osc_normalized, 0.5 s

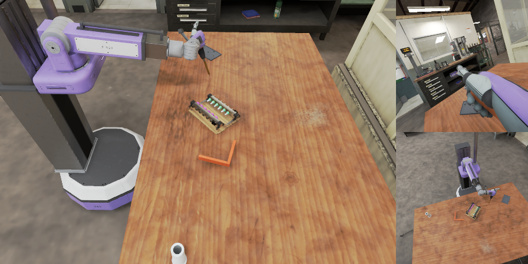R 592 240 970, -46 78 -43, 80 57 19, 0, tips 65 95 80, 22 32 68, 5 31 69, -11 30 69, -28 37 72. Base. Camera 653 -1021 1655, -1 66 -75, 100 2 0

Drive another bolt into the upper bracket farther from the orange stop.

[0.083, -0.647, 0.247, 0.264, 0.182, -0.302, 1.00, 0.000, 0.000, 0.000, 0.000, 0.000, 0.000, 0.000, 0.000, 0.000, 0.000, 0.000, 0.000, 0.000, 0.000, 0.000, 0.000, 0.000, 0.000]
